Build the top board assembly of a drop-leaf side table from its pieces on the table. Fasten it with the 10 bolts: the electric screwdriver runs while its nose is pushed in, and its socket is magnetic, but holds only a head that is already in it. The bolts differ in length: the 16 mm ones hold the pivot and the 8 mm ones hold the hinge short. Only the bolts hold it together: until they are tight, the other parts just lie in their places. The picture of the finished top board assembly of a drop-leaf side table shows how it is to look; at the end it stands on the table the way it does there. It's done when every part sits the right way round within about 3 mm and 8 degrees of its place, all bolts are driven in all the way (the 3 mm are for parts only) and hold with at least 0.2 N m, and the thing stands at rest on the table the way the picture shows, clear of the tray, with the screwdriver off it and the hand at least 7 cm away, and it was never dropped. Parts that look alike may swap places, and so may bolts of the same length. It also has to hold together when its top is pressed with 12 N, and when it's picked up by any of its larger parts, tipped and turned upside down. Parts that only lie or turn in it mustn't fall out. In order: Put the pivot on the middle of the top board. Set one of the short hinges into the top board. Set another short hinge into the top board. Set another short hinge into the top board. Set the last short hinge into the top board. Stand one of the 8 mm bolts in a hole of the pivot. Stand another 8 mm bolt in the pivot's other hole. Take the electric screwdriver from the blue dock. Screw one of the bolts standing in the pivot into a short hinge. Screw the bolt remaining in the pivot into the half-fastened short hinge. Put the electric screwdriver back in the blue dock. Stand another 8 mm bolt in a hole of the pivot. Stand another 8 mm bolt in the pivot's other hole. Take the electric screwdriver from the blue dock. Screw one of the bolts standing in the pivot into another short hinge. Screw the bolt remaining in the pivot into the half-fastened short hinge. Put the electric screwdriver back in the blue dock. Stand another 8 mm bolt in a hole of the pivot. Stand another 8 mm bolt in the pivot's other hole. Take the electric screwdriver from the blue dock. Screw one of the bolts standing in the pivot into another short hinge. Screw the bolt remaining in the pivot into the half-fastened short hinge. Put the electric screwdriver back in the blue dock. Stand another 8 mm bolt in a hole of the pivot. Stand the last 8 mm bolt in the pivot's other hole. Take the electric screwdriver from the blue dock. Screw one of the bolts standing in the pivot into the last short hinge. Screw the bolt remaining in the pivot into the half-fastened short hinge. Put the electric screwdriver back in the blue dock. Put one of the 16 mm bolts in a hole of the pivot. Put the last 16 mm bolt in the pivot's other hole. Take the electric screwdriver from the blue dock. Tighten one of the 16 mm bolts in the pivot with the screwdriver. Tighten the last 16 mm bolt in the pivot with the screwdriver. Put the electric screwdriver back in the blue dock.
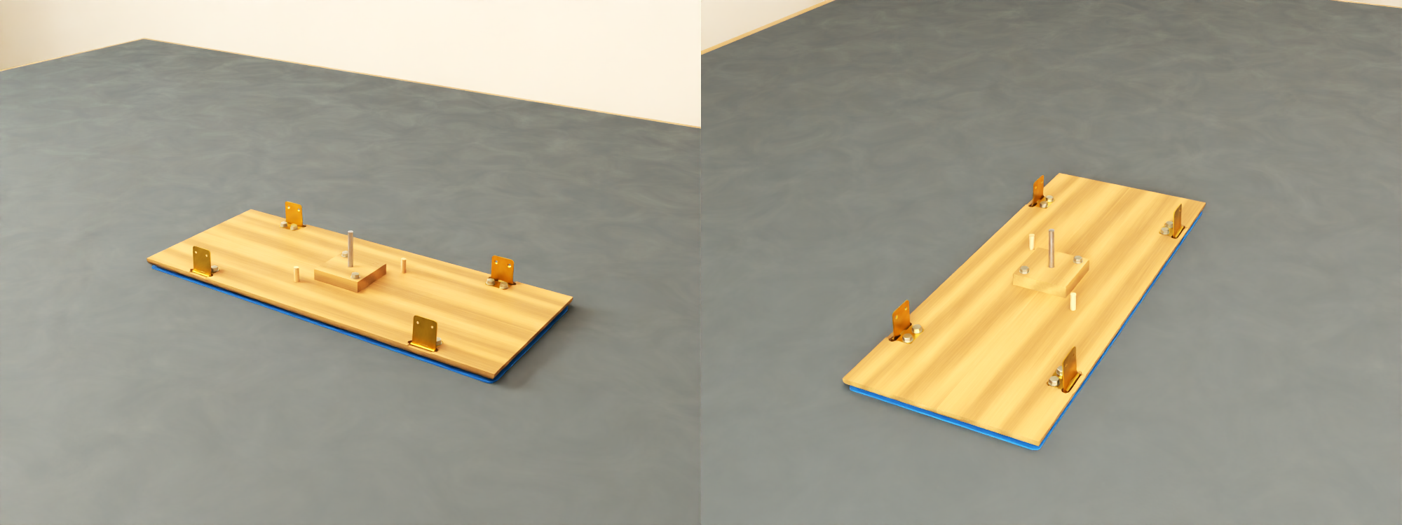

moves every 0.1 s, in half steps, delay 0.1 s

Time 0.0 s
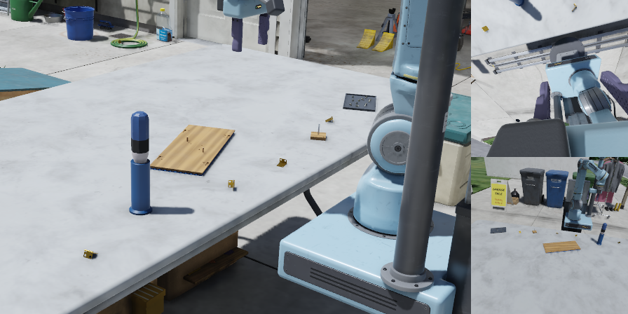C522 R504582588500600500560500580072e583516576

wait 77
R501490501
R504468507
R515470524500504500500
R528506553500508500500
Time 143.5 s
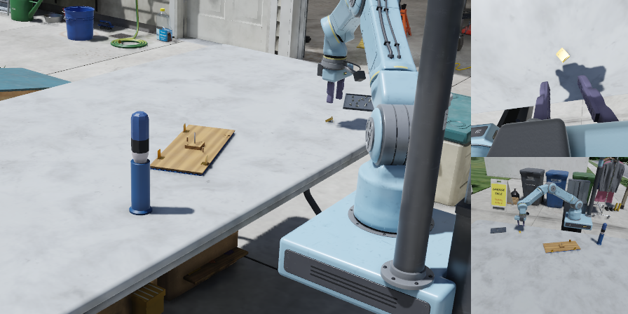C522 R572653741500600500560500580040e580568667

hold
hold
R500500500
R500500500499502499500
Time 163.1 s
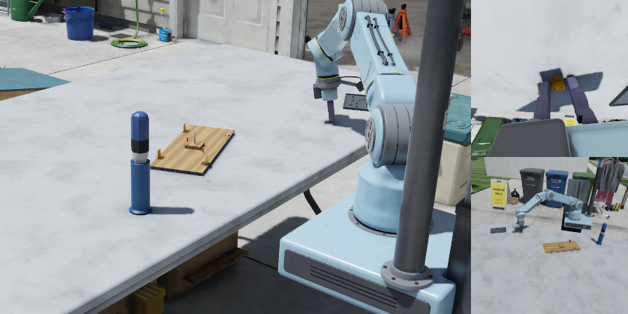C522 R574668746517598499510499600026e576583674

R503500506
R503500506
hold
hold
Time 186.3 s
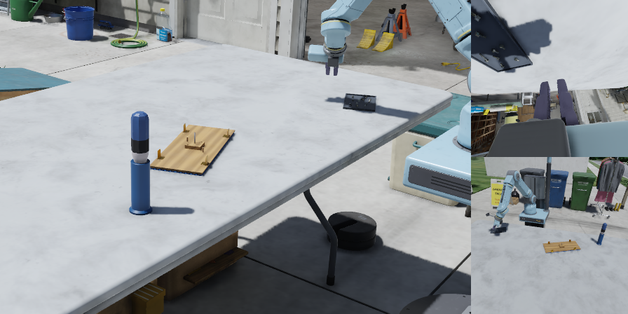C522 R581651808510586549402500521012e617547745

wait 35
R500494500
R501476501
R508464500504500499500
R533482497514498498500
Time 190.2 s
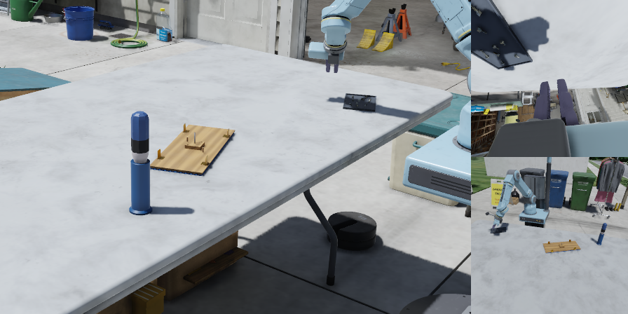C522 R582646808511586551402500521012e619545743

R555510492523496495500e484486466
R554520490524496494500
R544520489523496495500
R537520490523496495500e460510475
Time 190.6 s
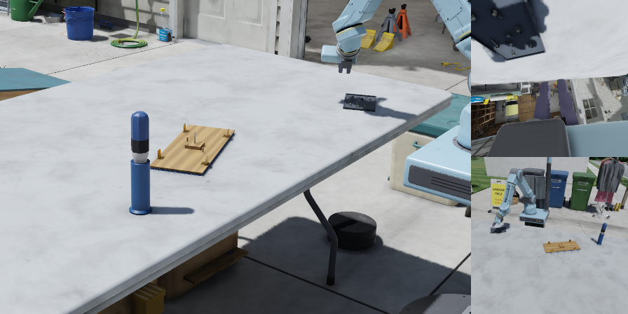C522 R592649806512577563402500518012e616543737

R534530492526496495500
R523540495526496495500
R517548498523496498500
R509548497518496499500
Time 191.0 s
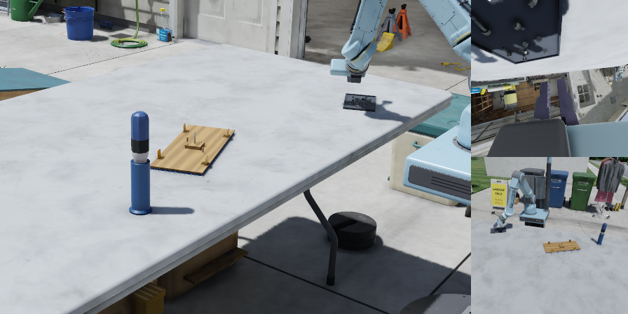C522 R599657805511563577401500515012e606550737

R503540500513496499500
R501532499507498499500
R501518499
hold
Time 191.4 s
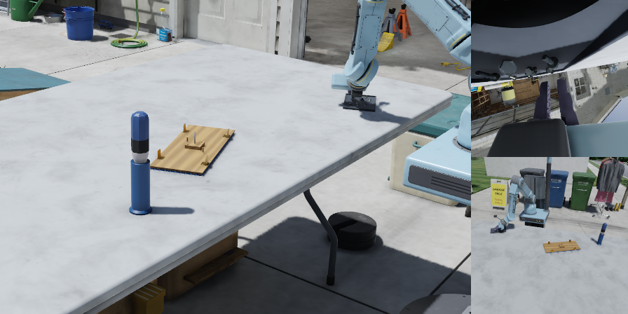C522 R599664805511558581401500513012e602556740

hold
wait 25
R499502501
R500502508500494500500
R501504516500488500500
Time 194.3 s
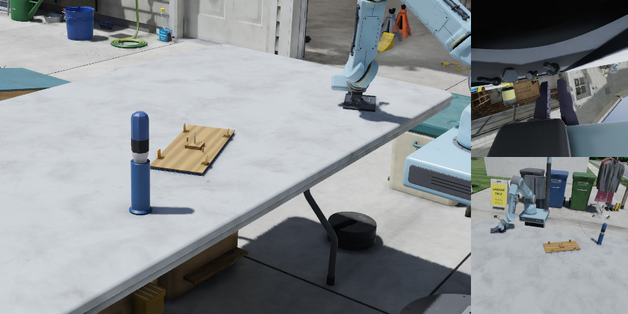C522 R599664805511558581401500513012e601557740

R501508516500488500500
R500510511500490500500
R498508507
R500502503500498500500
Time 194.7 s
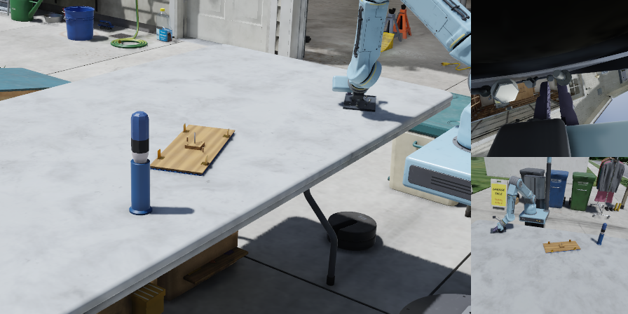C522 R599666808504558582400500505012e603558744

hold
R501500499
hold
hold
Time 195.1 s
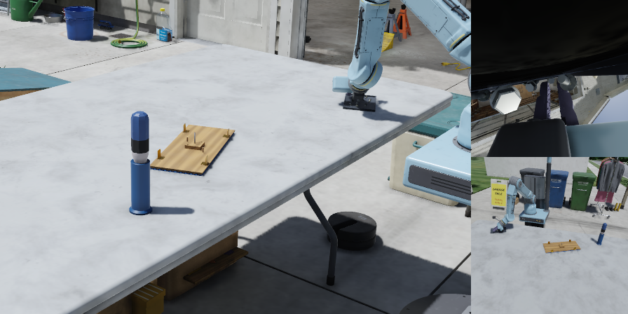C522 R599666808503558582400500504012e603559744

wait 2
R500504500
R500508500
R501508499
R501508499
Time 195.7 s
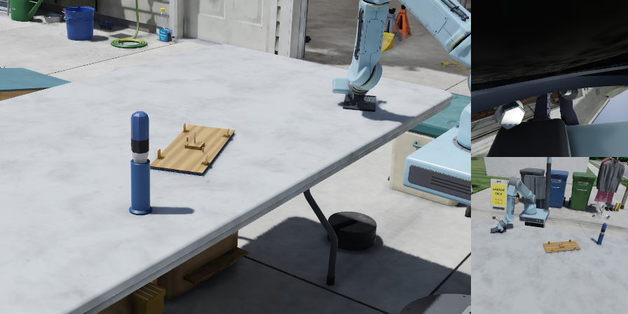C522 R599667808503558582400500504012e603559744

R501508499
R500500500
hold
hold
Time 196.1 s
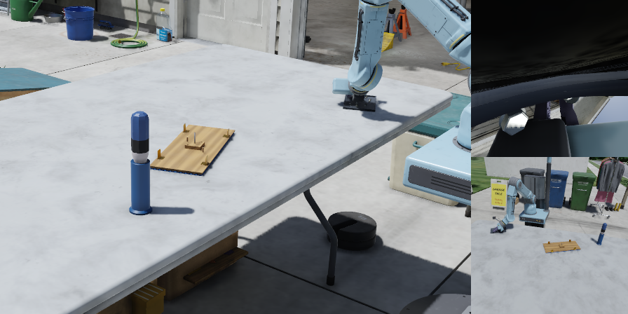C522 R599668808503557582400500504012e603560745

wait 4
R500500500500500500488
hold
hold
hold
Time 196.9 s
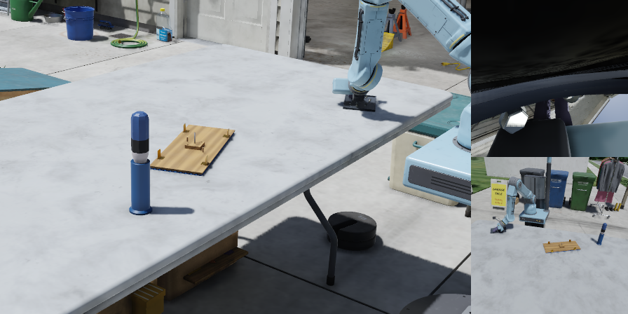C522 R599668808503558582400500504006e603560745

hold
hold
hold
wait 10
R500496500
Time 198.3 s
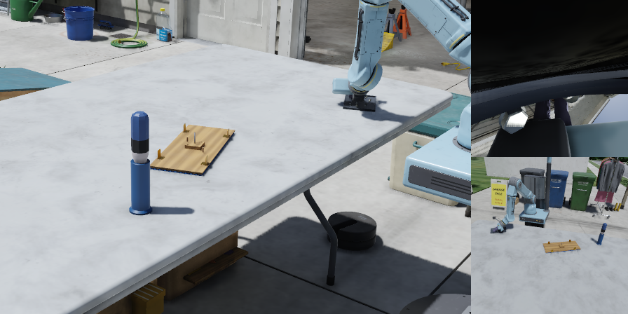C522 R599668808503558582400500504006e603560745

R500476500
R497450497497502500500
R486436485493504501500
R473436468490508501500
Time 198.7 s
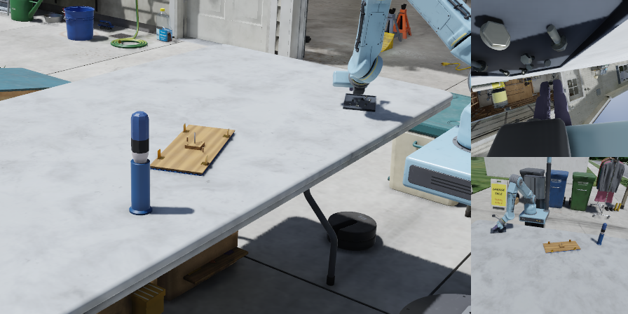C522 R598658807504559580400499506006e606551739

R456452451487512501500
R441474440484512501500
R431486433482514501500e489484456
R430494432482514504500
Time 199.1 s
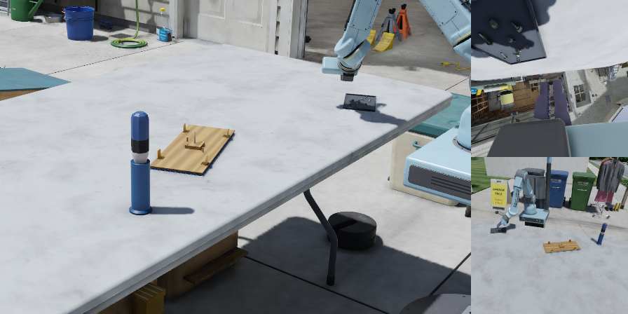C522 R586651794511568573401500514006e605544727

R427498429480516505500
R431502427479516504500
R433500426477518505500
R436498426479518506500
